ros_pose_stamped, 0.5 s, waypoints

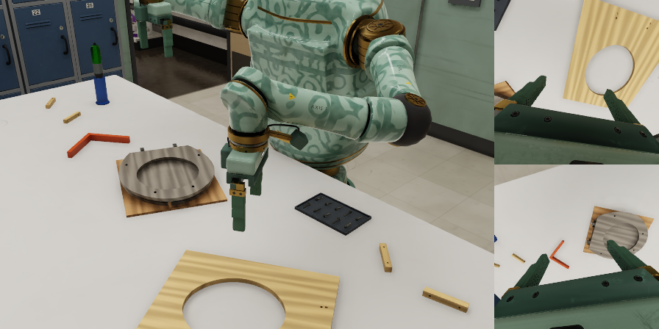R 375 -277 1051, 0 0 -100, 0 100 0, 110. L 569 320 916, 0 -2 -100, 82 57 -1, 110. Base. Camera 1081 906 1402, -58 -67 -46, -75 66 0
right_pose: {position: {x: 0.3754, y: -0.2767, z: 1.0507}, orientation: {x: 0.001, y: -1.000, z: -0.001, w: 0.002}}
right_gripper: {position: 0.1100}
left_pose: {position: {x: 0.5694, y: 0.3199, z: 0.9156}, orientation: {x: 0.465, y: 0.885, z: -0.007, w: 0.002}}
left_gripper: {position: 0.1100}
base: {forward: 0.0000, left: 0.0000, turn_left: 0.000}

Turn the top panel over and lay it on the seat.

right_pose: {position: {x: 0.3756, y: -0.2771, z: 1.0502}, orientation: {x: 0.001, y: -1.000, z: 0.000, w: 0.002}}
left_pose: {position: {x: 0.5690, y: 0.3253, z: 0.9113}, orientation: {x: 0.473, y: 0.881, z: -0.002, w: -0.001}}
